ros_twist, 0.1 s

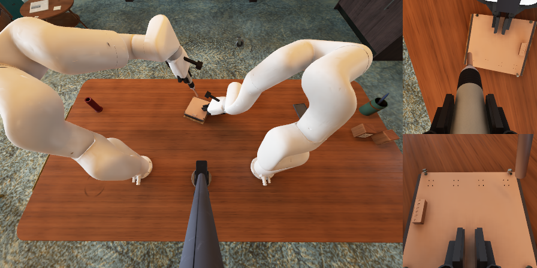R 413 -27 57, 31 71 -64, 92 -40 0, 10. L 471 78 247, 14 -25 -96, -95 24 -20, 31. Camera -100 0 786, 42 0 -91, 0 -100 0

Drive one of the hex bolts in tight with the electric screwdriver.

right_twist: {linear: {x: 0.000, y: -0.001, z: 0.000}, angular: {x: 0.00, y: 0.00, z: 0.00}}
right_gripper: {position: 0.010}
left_twist: {linear: {x: 0.012, y: 0.159, z: -0.059}, angular: {x: -0.17, y: -0.20, z: 0.04}}
left_gripper: {position: 0.000}
